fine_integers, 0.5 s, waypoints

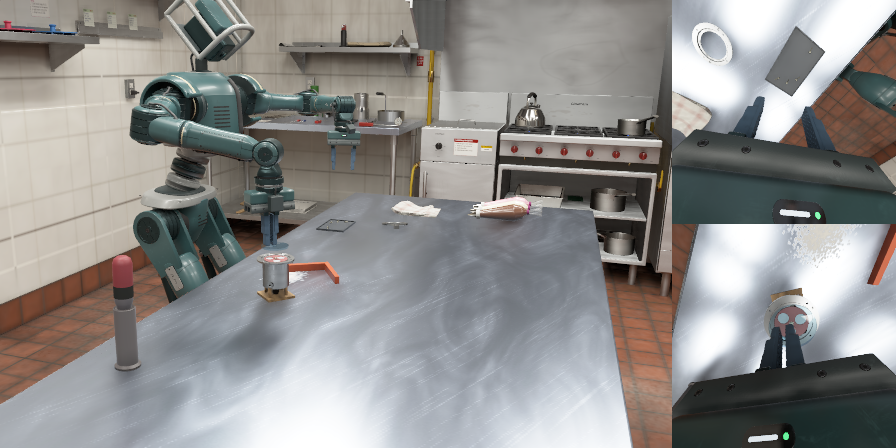R 473 -478 140, 1 0 -100, 66 75 0, 7. L 402 291 205, 1 -4 -100, -93 -37 1, 53. Base. Camera 1110 -1877 553, -31 92 -24, 95 32 1
47326,-47759,14037,10994,29339,-10,675,40201,29063,20467,25717,-17537,435,5304,0,0,0

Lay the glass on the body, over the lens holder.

47324,-47905,13061,10986,29321,0,29,48926,31179,15359,25723,-16909,1362,8023,-2,1,0
